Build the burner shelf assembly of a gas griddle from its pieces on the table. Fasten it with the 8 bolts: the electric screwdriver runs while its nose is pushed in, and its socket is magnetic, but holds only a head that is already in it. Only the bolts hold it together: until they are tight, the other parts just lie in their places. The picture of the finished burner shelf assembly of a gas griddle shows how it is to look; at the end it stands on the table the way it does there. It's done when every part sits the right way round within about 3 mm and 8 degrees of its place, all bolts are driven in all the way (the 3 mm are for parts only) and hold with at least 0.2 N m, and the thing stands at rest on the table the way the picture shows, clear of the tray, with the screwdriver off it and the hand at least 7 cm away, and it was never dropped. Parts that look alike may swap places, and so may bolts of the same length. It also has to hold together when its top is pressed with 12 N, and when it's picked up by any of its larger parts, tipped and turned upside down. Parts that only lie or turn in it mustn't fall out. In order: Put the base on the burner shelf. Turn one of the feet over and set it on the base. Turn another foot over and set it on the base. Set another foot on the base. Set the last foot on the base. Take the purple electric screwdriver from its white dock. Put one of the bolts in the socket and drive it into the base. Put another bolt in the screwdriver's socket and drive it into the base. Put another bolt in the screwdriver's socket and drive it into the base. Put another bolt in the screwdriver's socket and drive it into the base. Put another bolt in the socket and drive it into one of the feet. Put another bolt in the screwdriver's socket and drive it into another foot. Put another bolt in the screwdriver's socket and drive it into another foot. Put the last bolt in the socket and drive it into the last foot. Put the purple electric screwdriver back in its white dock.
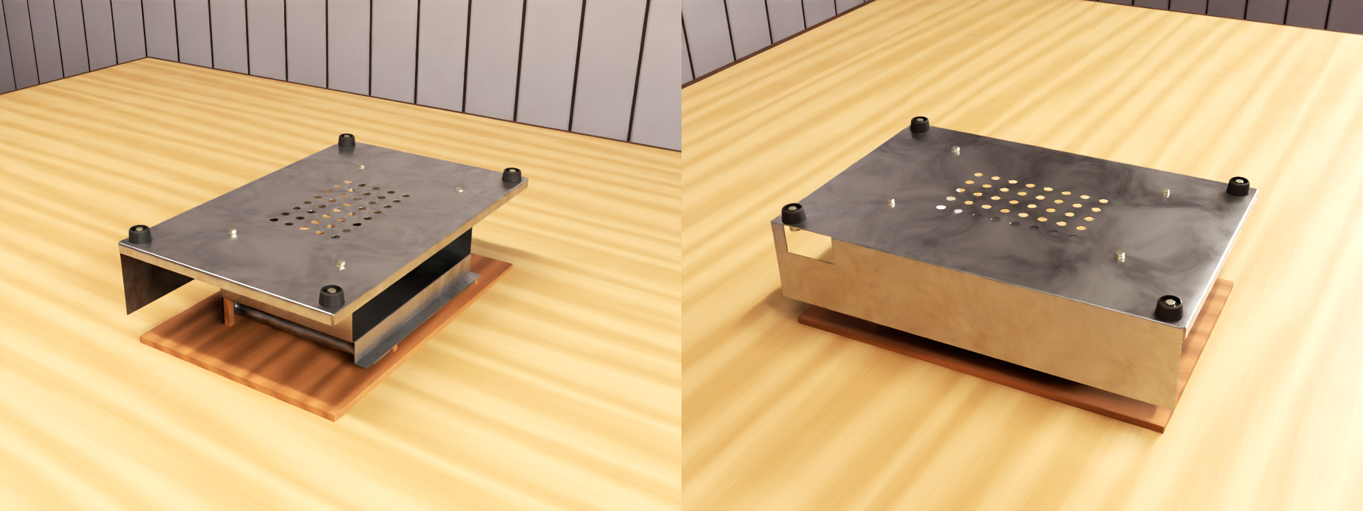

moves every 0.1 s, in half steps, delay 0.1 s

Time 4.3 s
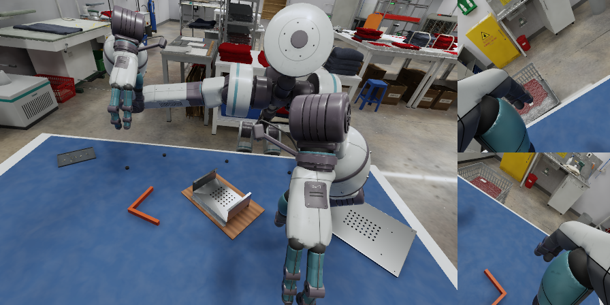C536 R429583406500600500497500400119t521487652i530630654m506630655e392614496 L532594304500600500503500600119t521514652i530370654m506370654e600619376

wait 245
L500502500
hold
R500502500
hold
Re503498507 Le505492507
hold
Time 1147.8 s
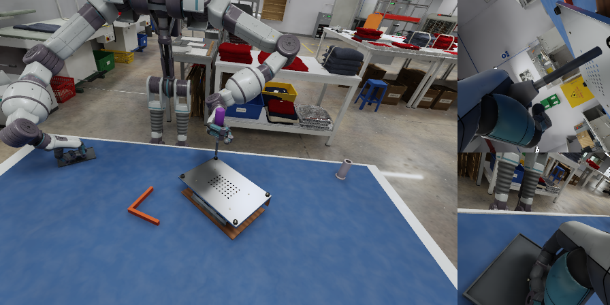C536 R338673446499599510575494565000t524549633i528564635m509555583e289588519 L511613429572502431569508572000t548426629i529453585m508453583e572554542

R500498502 L498494500
R500494500 L490484497
R500484500 L483470493
R500466498 L475458488
R505452497500506500500 L471450488
R518438490498522500500 L466442485
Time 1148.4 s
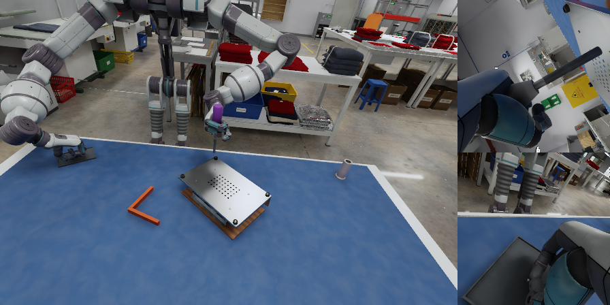C536 R338671447498599510575494566000t524549633i528564635m509555583e287587519 L509609428572502431569508572000t548426629i529453585m508453583e571553541

R528434486494540501500 L462436484m500490489
R537442481492552501500 L462436484e492490475
R541454480492558501500 L460436484
R544460478490560499500 L462438482
R544460478490560499500e470496538 L462438482i502490487
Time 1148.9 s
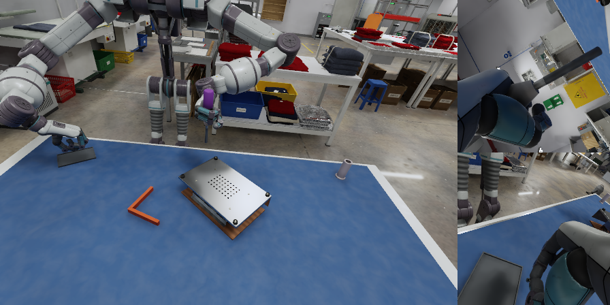C536 R344656443499600506591498540000t524549633i528564635m509555583e280585526 L500594424572502431569508572000t548426629i529453585m508453583e570552536

R544460478490558501500 L462438482500500502500
R546458476490558499500 L456440480
R552460475494558497500 L451452477500502502500
R555458472501560496500 L445464472500504502500e472504454
R558456466509558493500 L440474469502506502500
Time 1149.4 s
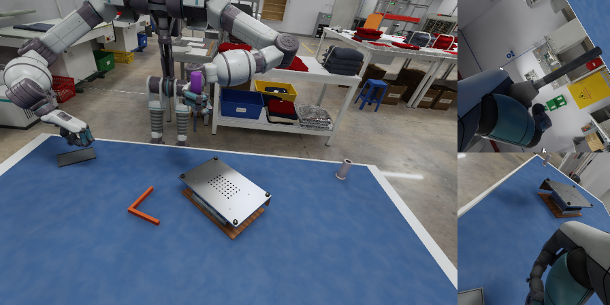C536 R356646437499600499599500489000t524549633i528564635m509555583e275585532 L490578419572502431569509572000t548426629i529453585m508453583e565552527

R560458464514556488500 L438484469502508502500
R562460463516556486500 L436492468502508502500
R562460463518554486500 L436494468500508500500
R565460459521550481500 L436494468500510500500e464510456
R565464459524544475500 L436498468502510502500
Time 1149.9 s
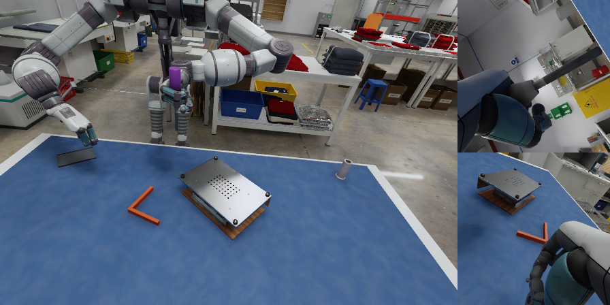C536 R372635428509599509581499441000t524549633i528564635m509555583e281588527 L473573410568502427573509568000t548426629i529453585m508453583e556556515

R565470459527538468500 L436498468502510502500
R563474457528532460500 L434494468502510502500
R560478460527528455500 L436496468502510502500e461504462
R560482462527524455500 L436496468502510502500
R558486464529518454500 L436498470502510500500
